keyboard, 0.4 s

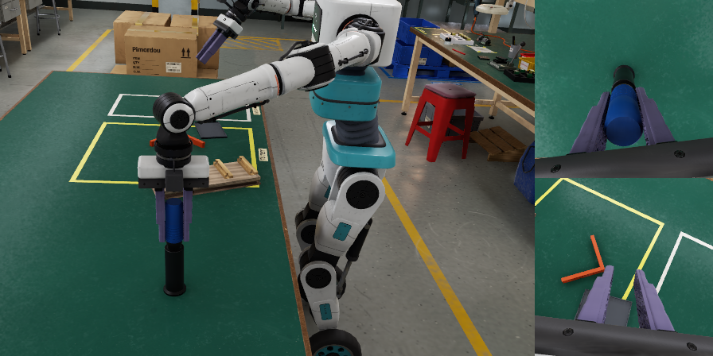R -195 460 1770, -58 76 -28, -42 0 91, 30. L -145 582 853, -1 100 0, 98 1 17, 35. Base. Camera 724, 3 46 89, 100 -7 0

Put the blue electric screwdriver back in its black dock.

L> f2 z27
